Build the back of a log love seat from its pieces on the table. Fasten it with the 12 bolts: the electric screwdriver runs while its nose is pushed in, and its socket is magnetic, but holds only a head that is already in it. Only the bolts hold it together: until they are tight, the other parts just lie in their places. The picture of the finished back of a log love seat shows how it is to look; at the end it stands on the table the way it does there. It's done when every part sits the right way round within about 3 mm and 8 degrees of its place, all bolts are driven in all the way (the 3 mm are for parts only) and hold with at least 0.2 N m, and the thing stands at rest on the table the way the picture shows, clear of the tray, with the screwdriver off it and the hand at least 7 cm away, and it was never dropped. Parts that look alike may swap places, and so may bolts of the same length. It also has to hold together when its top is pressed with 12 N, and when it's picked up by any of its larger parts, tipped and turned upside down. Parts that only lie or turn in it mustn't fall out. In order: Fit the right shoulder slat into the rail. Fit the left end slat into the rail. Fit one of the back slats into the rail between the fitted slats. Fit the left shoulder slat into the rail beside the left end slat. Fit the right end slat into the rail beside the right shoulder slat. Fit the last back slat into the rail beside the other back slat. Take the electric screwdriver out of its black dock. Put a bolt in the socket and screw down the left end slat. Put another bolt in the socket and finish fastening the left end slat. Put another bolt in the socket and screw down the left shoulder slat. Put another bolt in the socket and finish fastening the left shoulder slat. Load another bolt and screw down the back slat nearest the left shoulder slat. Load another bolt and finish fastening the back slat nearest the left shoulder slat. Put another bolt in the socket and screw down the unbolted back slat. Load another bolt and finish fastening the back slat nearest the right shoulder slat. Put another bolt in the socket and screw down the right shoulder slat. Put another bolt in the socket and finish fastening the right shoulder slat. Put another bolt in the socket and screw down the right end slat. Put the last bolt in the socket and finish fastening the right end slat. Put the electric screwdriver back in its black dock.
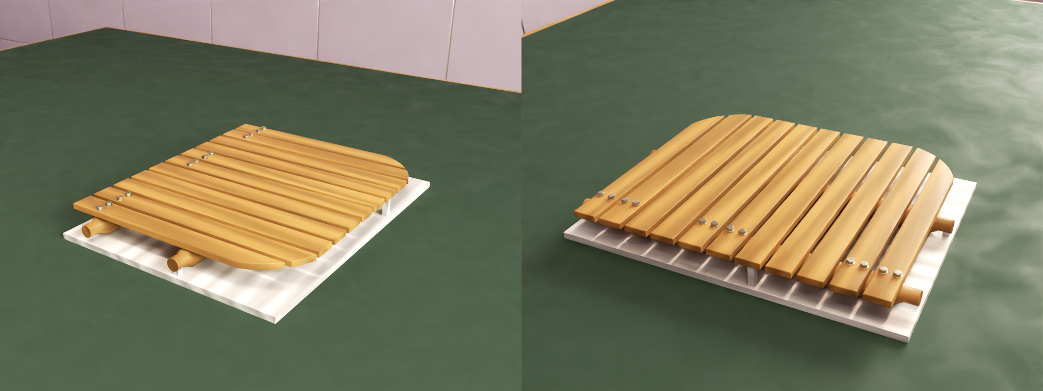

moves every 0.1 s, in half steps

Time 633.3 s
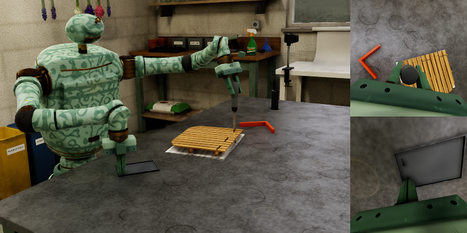C516 R445639567500600500596500527001e373586563 L559591653527590467423500437034e513568732

hold
L501514498
hold
hold
hold
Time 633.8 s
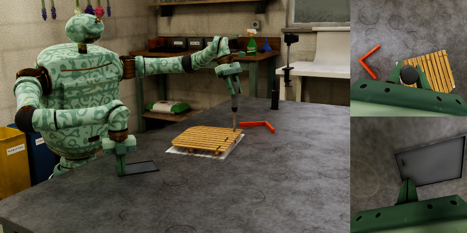C516 R445639567500600500596500527001e373586563 L559592653527590467423500437034e513568732

L500514500
hold
hold
hold
L501514498
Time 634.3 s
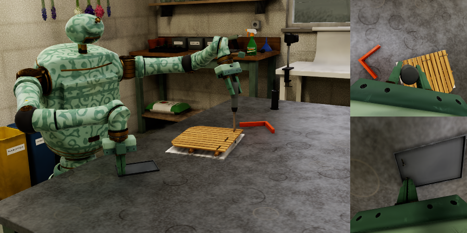C516 R445639567500600500596500527001e373586563 L559592653528590467423500437034e513568732

hold
hold
hold
hold
hold
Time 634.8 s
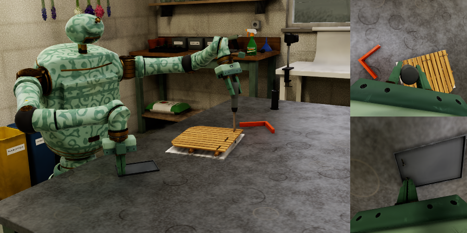C516 R445639567500600500596500527001e373586563 L559592653528590467423500437034e513568732

hold
hold
hold
hold
hold
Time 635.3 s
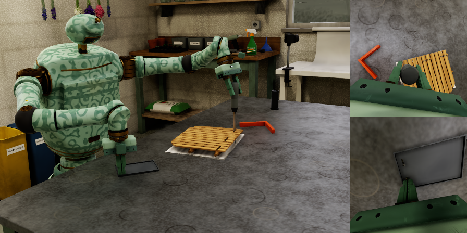C516 R445639567500600500596500527001e373586563 L559592653528590467423500437034e513568732

hold
hold
hold
hold
hold
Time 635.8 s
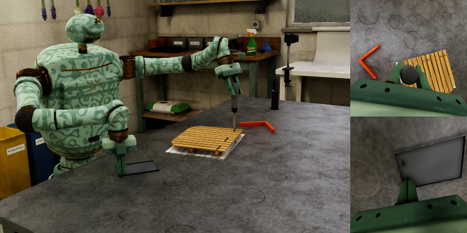C516 R445639567500600500596500527001e373586563 L559592653528590467423500437034e513568732

hold
hold
hold
hold
hold
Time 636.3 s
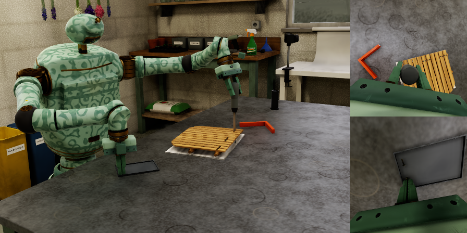C516 R445639567500600500596500527001e373586563 L559592653528590467423500436034e513568732

hold
hold
hold
L500504500500498500500
L502496501500494500500
L502486501
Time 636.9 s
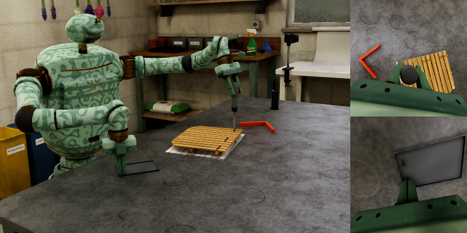C516 R445639567500600500596500527001e373586563 L559591653528590468424500435034e513568732

L502478501
L500476500500498500500
hold
L498494499500500500500
hold
